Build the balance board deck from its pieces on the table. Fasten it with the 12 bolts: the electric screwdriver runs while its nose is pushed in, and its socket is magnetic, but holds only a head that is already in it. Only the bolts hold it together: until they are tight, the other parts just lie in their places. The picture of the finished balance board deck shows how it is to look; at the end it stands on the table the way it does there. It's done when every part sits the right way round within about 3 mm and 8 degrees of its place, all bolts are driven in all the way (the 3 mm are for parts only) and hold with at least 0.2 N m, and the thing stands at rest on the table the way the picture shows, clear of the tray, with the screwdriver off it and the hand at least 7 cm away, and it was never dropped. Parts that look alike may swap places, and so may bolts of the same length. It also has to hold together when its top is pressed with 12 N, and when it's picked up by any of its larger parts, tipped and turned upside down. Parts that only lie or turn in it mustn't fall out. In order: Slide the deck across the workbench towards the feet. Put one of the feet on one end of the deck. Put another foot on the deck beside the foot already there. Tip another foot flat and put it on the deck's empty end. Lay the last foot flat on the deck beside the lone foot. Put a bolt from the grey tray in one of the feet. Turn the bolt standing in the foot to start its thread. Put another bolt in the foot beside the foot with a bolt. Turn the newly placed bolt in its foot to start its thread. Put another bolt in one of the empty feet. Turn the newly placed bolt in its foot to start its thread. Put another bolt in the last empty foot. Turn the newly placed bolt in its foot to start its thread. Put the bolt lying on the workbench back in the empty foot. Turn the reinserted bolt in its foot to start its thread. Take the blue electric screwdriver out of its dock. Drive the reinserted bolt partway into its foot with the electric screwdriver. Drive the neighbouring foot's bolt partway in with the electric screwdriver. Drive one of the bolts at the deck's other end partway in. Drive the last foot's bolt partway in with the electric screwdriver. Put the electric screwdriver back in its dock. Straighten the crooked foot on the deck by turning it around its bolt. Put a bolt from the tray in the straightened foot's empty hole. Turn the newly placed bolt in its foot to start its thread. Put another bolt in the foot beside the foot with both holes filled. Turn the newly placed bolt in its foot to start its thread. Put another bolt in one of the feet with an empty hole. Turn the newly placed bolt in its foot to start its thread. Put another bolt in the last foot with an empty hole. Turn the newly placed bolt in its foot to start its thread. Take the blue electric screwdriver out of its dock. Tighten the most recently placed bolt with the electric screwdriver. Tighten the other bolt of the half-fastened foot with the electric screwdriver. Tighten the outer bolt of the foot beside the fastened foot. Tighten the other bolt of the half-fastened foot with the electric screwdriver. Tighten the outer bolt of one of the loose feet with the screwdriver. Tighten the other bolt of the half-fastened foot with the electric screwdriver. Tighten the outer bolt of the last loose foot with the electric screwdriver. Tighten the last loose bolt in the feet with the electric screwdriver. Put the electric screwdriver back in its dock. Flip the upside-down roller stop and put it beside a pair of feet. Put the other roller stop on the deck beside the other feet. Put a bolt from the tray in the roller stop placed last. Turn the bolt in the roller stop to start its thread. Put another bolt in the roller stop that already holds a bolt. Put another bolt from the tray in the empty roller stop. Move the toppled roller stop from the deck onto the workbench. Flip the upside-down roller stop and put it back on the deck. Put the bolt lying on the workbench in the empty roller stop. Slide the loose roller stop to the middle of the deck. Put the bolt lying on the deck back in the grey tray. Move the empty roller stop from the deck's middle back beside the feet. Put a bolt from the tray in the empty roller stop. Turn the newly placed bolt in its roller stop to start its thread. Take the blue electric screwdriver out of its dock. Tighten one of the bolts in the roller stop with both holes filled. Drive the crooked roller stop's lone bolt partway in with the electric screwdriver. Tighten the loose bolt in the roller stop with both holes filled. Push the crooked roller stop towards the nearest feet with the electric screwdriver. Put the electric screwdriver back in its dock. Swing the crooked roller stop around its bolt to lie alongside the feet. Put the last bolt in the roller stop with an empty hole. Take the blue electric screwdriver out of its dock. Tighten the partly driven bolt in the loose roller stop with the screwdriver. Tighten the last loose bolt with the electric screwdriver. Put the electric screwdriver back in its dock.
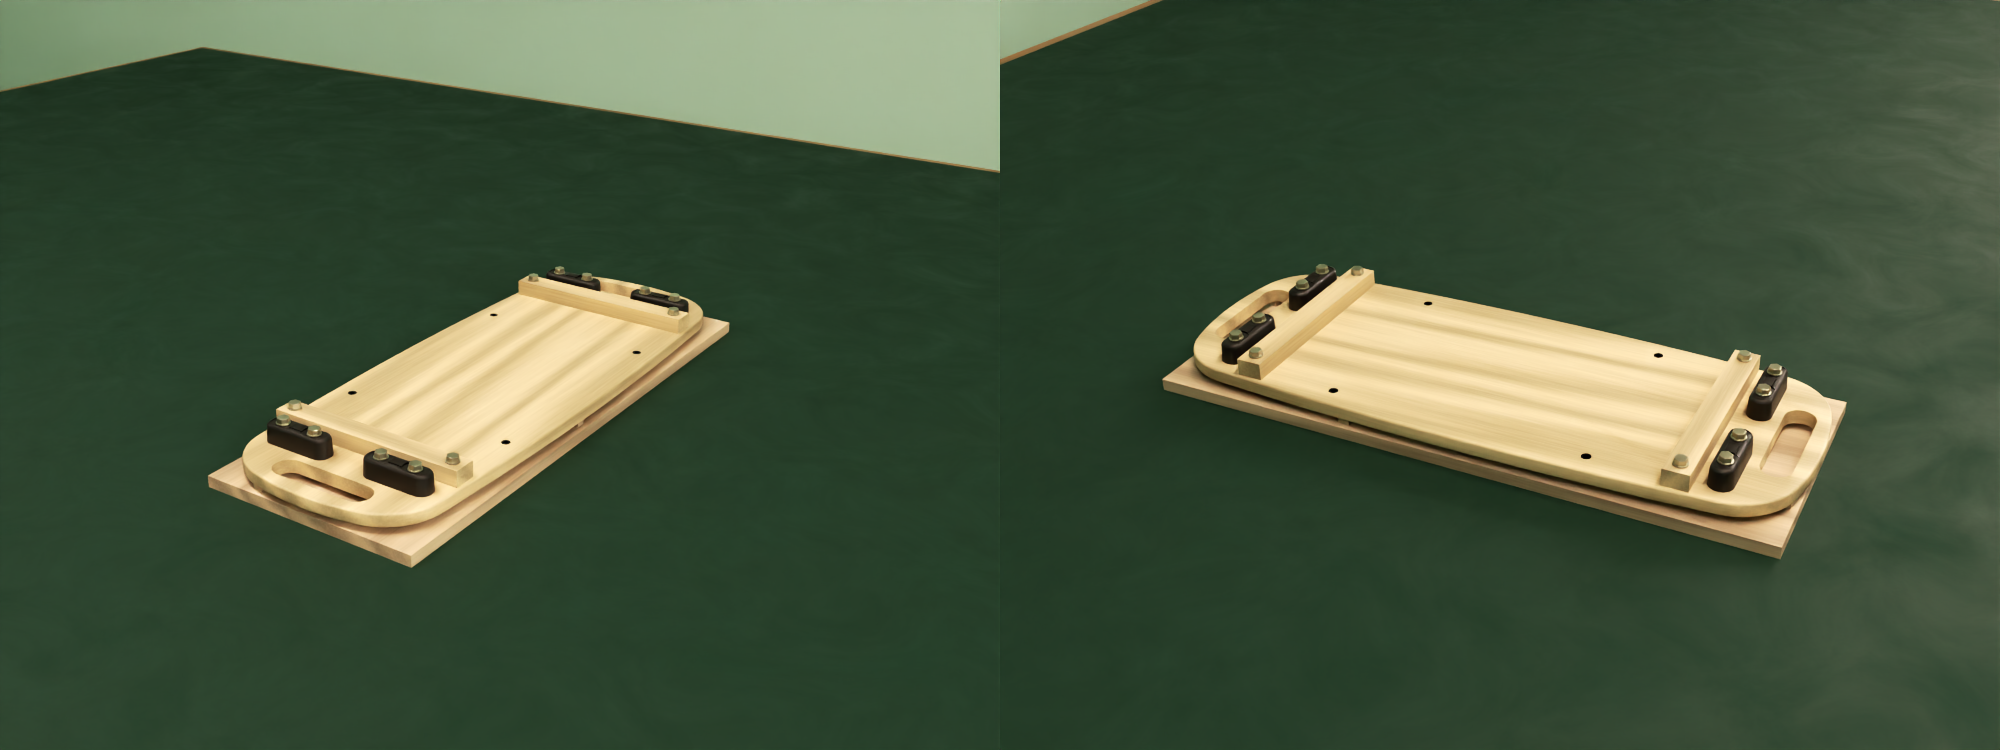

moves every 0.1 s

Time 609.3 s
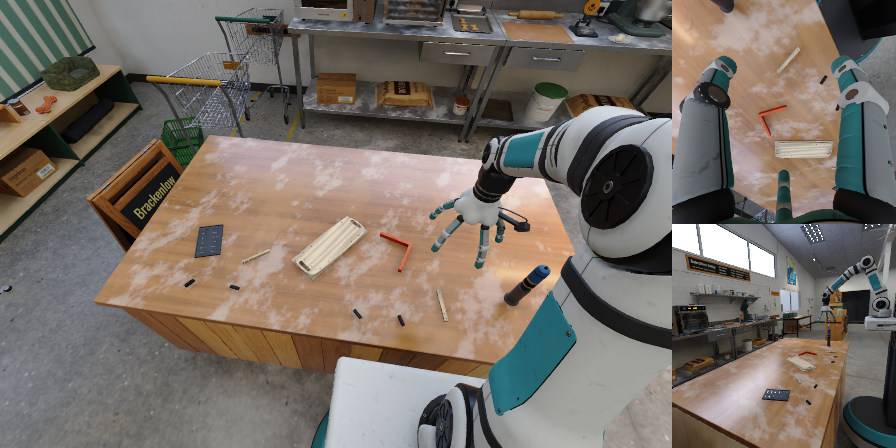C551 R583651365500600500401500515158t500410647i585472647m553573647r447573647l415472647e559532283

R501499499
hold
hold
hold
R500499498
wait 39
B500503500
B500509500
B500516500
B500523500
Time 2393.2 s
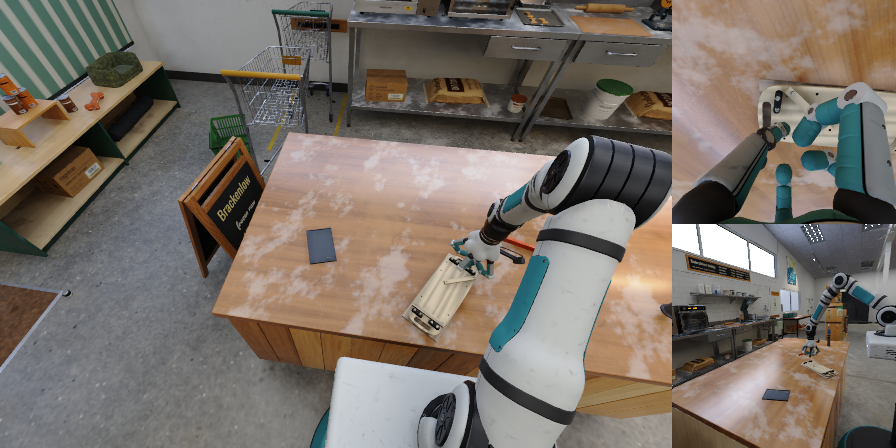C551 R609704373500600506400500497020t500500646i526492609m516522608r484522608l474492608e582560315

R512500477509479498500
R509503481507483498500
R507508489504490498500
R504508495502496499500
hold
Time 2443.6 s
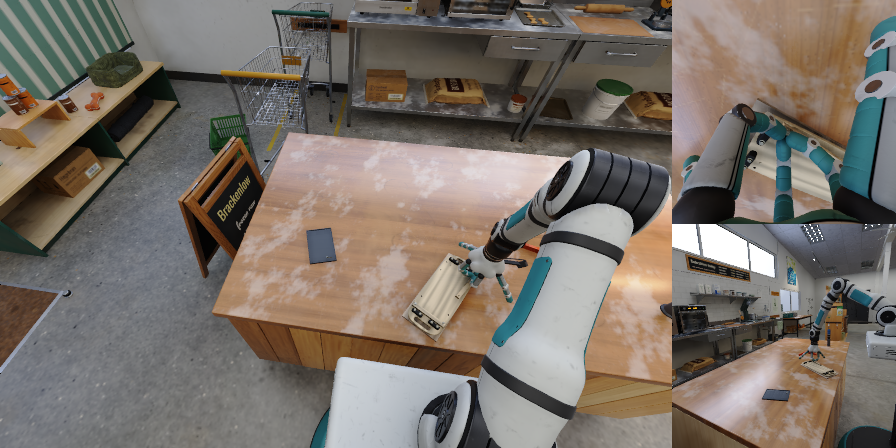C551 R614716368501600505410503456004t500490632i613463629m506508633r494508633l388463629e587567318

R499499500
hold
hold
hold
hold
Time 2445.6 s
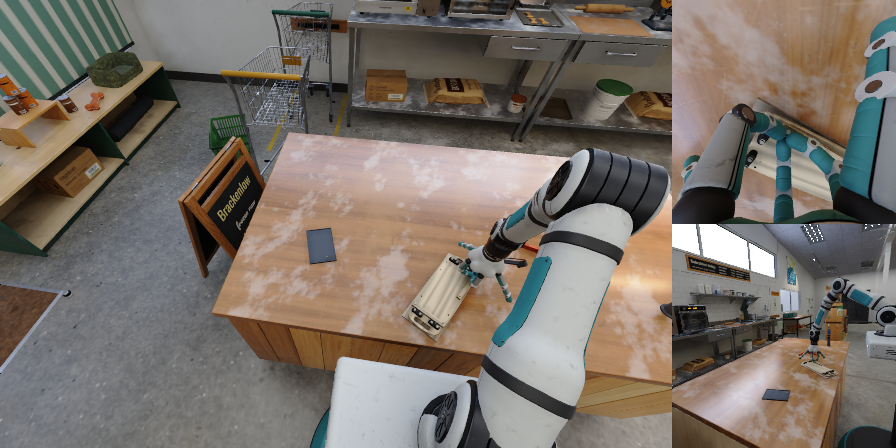C551 R614716369501600505410503456004t500490632i613463629m506508633r494508633l388463629e587567318

hold
hold
hold
hold
hold
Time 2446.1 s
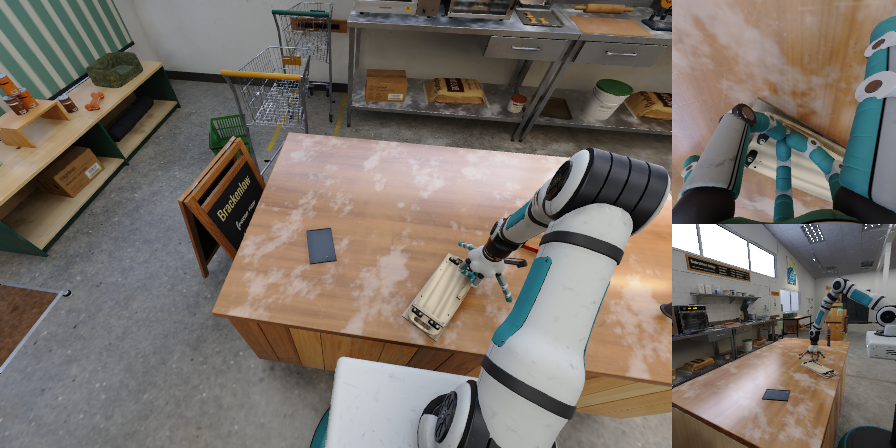C551 R614716369501600505410503456004t500490632i613463629m506508633r494508633l388463629e587567318

hold
hold
hold
hold
hold
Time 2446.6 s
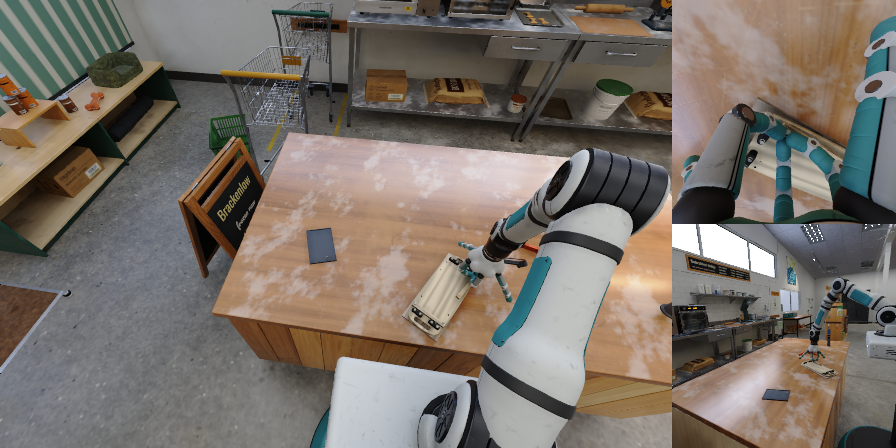C551 R614716369501600505410503456004t500490632i613463629m506508633r494508633l388463629e587567318

hold
hold
hold
hold
hold
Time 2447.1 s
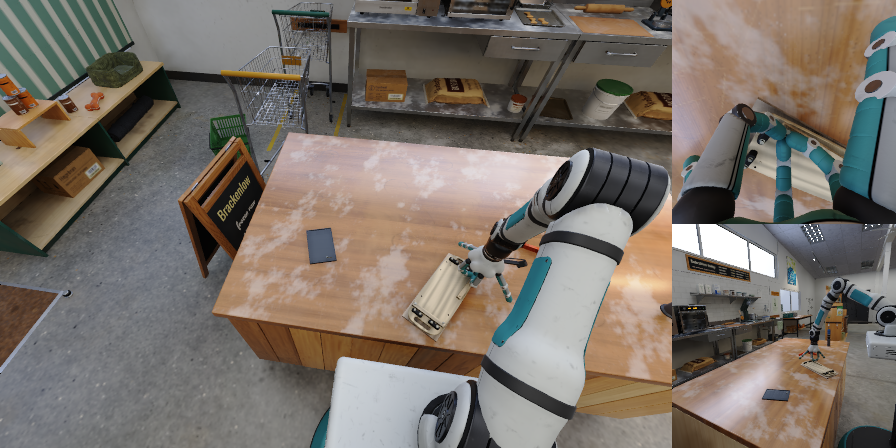C551 R614716369501600505410503456004t500490632i613463629m506508633r494508633l388463629e587567318

hold
hold
hold
hold
hold
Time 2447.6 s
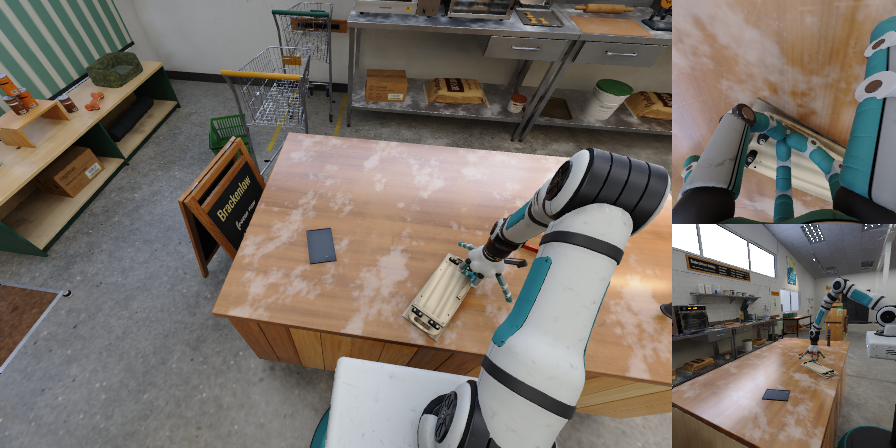C551 R614716369501600505410503456004t500490632i613463629m506508633r494508633l388463629e587567318

hold
hold
hold
hold
hold
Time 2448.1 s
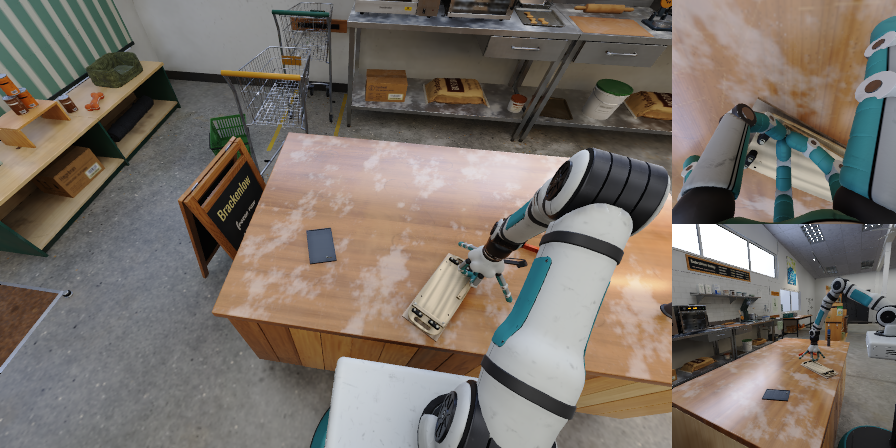C551 R614716369501600505410503456004t500490632i613463629m506508633r494508633l388463629e587567318

hold
hold
hold
hold
hold
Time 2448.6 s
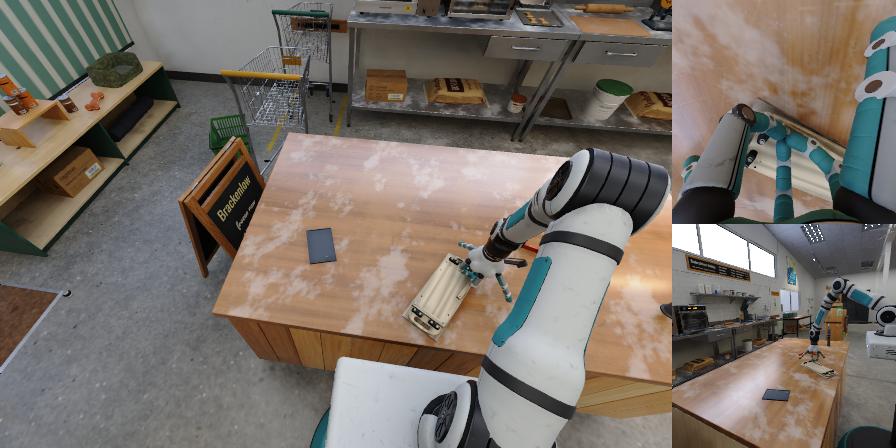C551 R614716369501600505410503456004t500490632i613463629m506508633r494508633l388463629e587567318

hold
Rt500499500m500501500
Rt500496500m502504500r498503500
hold
hold
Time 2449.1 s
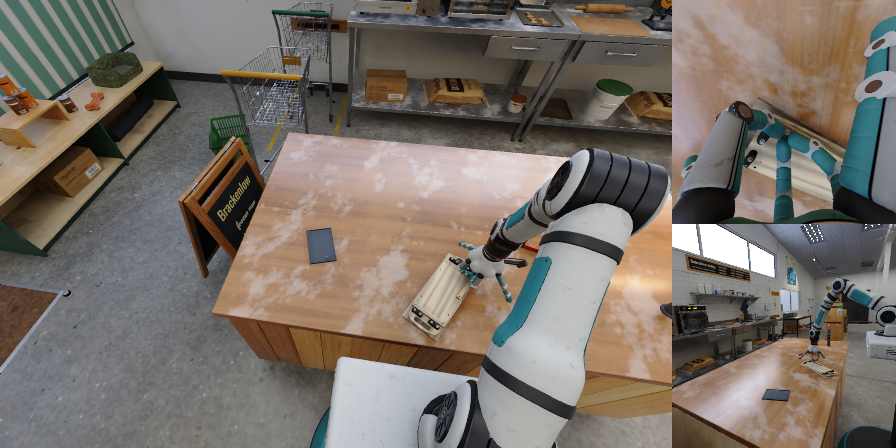C551 R614716369501600505410503456010t500487632i613463629m508511633r492510633l388463629e587567318

Rm501501500
hold
hold
Rt500496500m502503500r498503500
Rt500495500m503504500r497504500
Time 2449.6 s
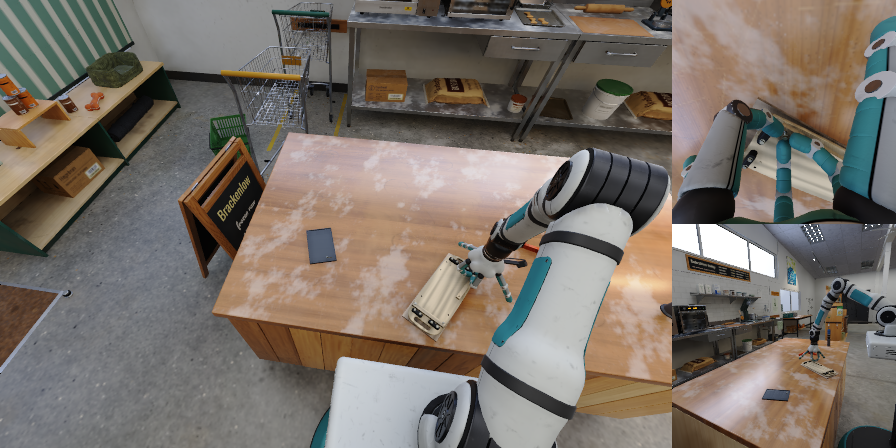C551 R614716369501600505410503456014t500484632i613463629m509513633r491512633l388463629e587567318

hold
hold
hold
hold
hold
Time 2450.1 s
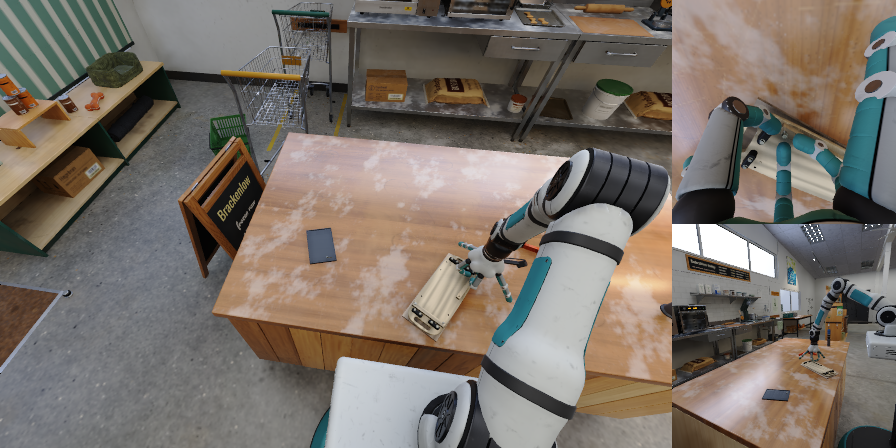C551 R614716369501600505410503456021t500481632i613463629m511515633r489515633l388463629e587567318

hold
hold
hold
hold
hold
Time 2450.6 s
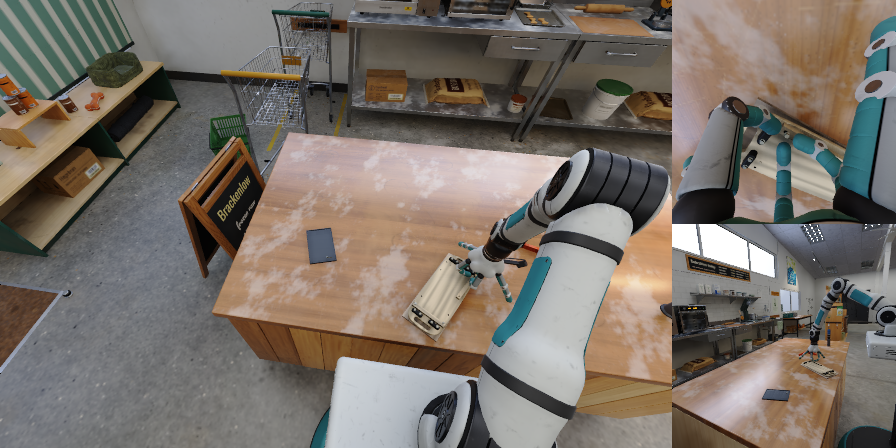C551 R614716369501600505410503456021t500481632i613463629m511515633r489515633l388463629e587567318

hold
hold
hold
hold
hold
